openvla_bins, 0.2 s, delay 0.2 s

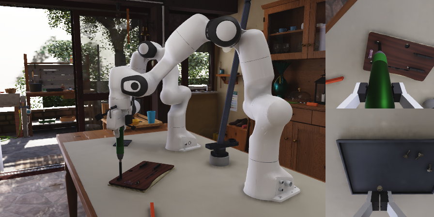R -289 195 1896, 0 99 14, -10 14 -99, 2. L -184 107 1191, -2 99 14, 21 -13 97, 33. Camera 487, -1 -99 -14

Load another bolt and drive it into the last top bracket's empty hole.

134 123 94 122 136 116 1 128 128 129 128 128 128 0
